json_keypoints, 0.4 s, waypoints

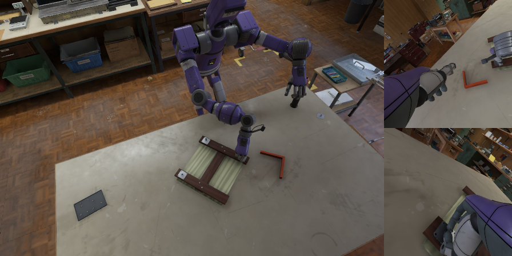R 679 -106 35, 1 -4 -100, 77 -64 3, 0, tips 18 37 106, 18 57 107, 7 45 63, -11 43 56. L 561 210 294, 0 0 -100, -94 34 1, 0, tips 65 -96 80, 23 -81 105, 5 -84 111, -13 -79 106. Base. Camera 1180 -533 1119, -58 18 -79, 36 93 -5
{"right": {"points": [678.2, -101.3, 154.5, 671.2, -99.8, 34.3, 686.5, -112.6, 34.9], "thumb": [18.1, 36.8, 106.0], "index": [18.4, 57.4, 107.4], "middle": [6.7, 45.0, 62.6], "ring": [-10.7, 43.0, 55.6]}, "left": {"points": [561.6, 209.0, 413.5, 551.7, 212.9, 293.6, 570.5, 206.2, 293.5], "thumb": [64.8, -95.8, 80.1], "index": [22.8, -80.5, 105.1], "middle": [4.8, -84.2, 111.3], "ring": [-13.1, -78.6, 105.9]}, "base": [0.0, 0.0, 0.000]}

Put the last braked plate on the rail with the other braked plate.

{"right": {"points": [676.4, -102.4, 153.2, 669.3, -100.7, 33.0, 685.0, -113.8, 33.6], "thumb": [18.6, 40.4, 104.4], "index": [19.7, 52.6, 104.6], "middle": [6.7, 45.0, 62.5], "ring": [-10.8, 43.0, 55.6]}, "left": {"points": [561.6, 209.2, 413.3, 551.6, 213.1, 293.4, 570.5, 206.3, 293.2], "thumb": [64.9, -95.9, 80.0], "index": [23.1, -79.9, 104.5], "middle": [4.9, -84.1, 111.5], "ring": [-13.6, -78.6, 105.5]}, "base": [0.0, -0.2, 0.000]}
